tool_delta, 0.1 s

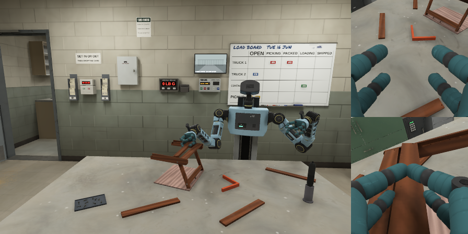R 66 403 1280, -36 19 -91, -88 25 40, 0, tips 19 -8 127, 19 4 126, -19 23 131, -19 -24 131. L 757 325 1314, -84 34 -42, -45 0 89, 46, tips 19 31 131, 19 -31 131, -19 -31 131, -19 31 131. Base. Camera 625, 0 18 98, 100 0 0

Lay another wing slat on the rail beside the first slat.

R500500501500501500500t500502499i500496498m500478492r500523492 L500500500500500500501t500500500i500500500m500500500r500500500 B500500500
